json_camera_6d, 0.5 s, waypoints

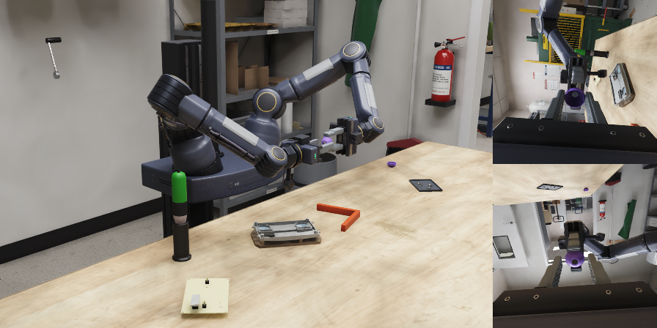R 219 -56 1736, 69 -22 69, -72 -20 66, 44. L 238 -65 1755, -69 20 -69, 0 96 28, 34. Base. Camera 644, 0 -96 -28
{"right": {"position": [0.219, -0.056, 1.736], "rotation": [0.012, 0.956, 0.294, -0.723, -0.195, 0.663], "gripper": 0.044}, "left": {"position": [0.238, -0.065, 1.755], "rotation": [-0.720, -0.198, 0.665, -0.002, 0.959, 0.283], "gripper": 0.034}, "base": [0.000, 0.000, 0.000]}

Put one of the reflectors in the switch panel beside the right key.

{"right": {"position": [0.227, -0.058, 1.744], "rotation": [0.019, 0.954, 0.298, -0.729, -0.191, 0.657], "gripper": 0.044}, "left": {"position": [0.238, -0.065, 1.755], "rotation": [-0.720, -0.198, 0.665, -0.002, 0.959, 0.283], "gripper": 0.024}, "base": [0.000, 0.000, 0.000]}
